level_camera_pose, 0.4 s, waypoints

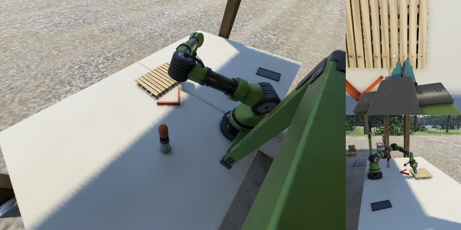R 56 474 694, -27 95 18, 56 0 83, 11. Camera 1297, 0 80 59, 100 0 0
R514619424473595518556500583011

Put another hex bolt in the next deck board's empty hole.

R552615437482596523579500562016
